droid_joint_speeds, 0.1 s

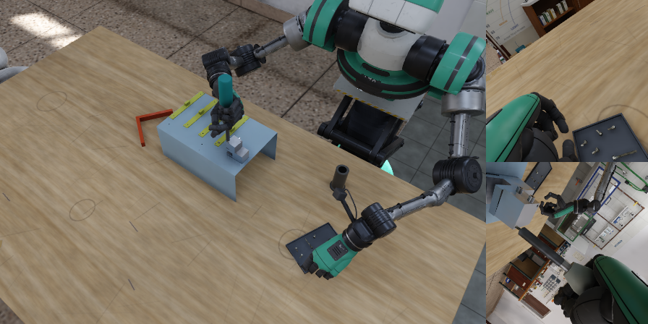R joints 53 43 -12 105 84 -54 -113, 657 -197 296, 98 16 -12, -18 97 -15, 0, tips 16 49 120, 24 46 124, 5 37 119, -10 39 73, -22 37 71. L joints 66 28 -37 74 54 -68 10, 688 145 46, -7 -21 -97, -95 30 0, 3, tips 18 -34 106, 18 -60 108, 6 -44 74, -10 -40 66, -22 -39 59. Torso joints 156. Base. Camera 1146 260 1013, -50 -38 -78, -60 80 -1

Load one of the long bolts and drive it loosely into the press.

[0.00, 0.00, 0.00, 0.00, 0.00, 0.00, 0.00, 1.00, 0.000, 0.000, 0.000, 0.000, 0.000, 0.000, 0.000, 0.000, 0.000, 0.000, 0.000, 0.000, 0.000, 0.000, 0.000, 0.00, 0.00, 0.00, 0.00, 0.00, 0.00, 0.00, 0.98, 0.000, 0.000, 0.000, 0.000, 0.000, 0.000, 0.000, 0.000, 0.000, 0.000, 0.000, 0.000, 0.000, 0.000, 0.000, 0.000, 0.000, 0.000, 0.00]
